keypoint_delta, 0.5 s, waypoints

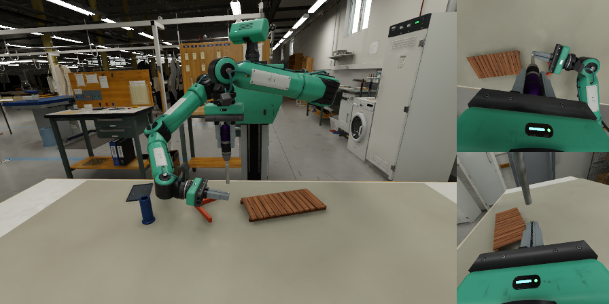R -24 388 654, 98 16 -11, -11 0 -99, 2. L -15 202 649, 0 100 0, -99 0 10, 29. Base. Camera 515, -1 33 94, 100 4 0

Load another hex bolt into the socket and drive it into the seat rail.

R500500500501500505500500496 L500530502529499497471499503 B500500500
